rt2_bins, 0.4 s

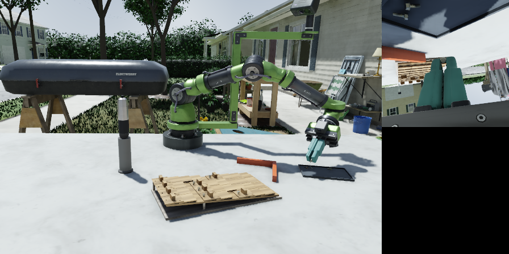R 328 406 62, 58 -55 -60, 69 72 0, 6. Camera 1157 4 359, -97 2 -24, 2 100 1

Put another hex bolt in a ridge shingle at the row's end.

0 141 70 156 151 153 115 246
